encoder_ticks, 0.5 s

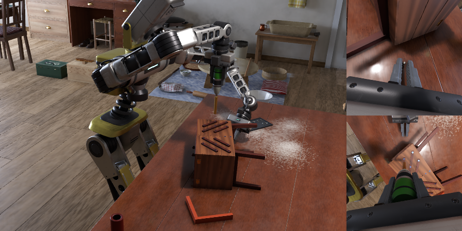R joints 123 -2 -96 79 -56 90 -11, 370 88 336, 0 0 -100, 100 0 0, 37. L joints 73 57 -107 87 -44 54 -101, 400 200 16, -15 -69 -71, -98 21 0, 12. Torso joints 380. Base. Camera 987 -1352 885, -45 79 -41, 86 50 2
3449,2026,955,2948,1413,3072,1927,37,2883,2698,825,3036,1546,2662,900,12,380,0,0,2048

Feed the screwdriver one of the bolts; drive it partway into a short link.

3450,2026,956,2947,1414,3073,1927,0,2883,2698,826,3036,1546,2661,900,0,380,0,0,2048
